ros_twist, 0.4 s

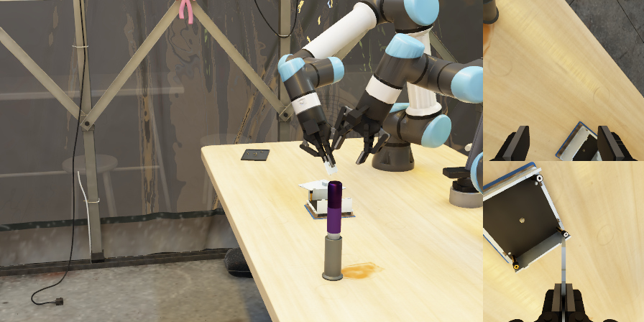R 440 16 165, -30 37 -88, -80 40 44, 2. L 458 248 254, 35 -24 -90, 60 -69 42, 61. Camera 980 1712 656, -16 -95 -27, -99 17 -1

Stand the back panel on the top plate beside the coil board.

right_twist: {linear: {x: 0.080, y: -0.075, z: -0.113}, angular: {x: -0.44, y: -0.80, z: 0.88}}
right_gripper: {position: 0.000}
left_twist: {linear: {x: 0.101, y: 0.196, z: 0.019}, angular: {x: 0.54, y: 0.23, z: 0.13}}
left_gripper: {position: 0.061}
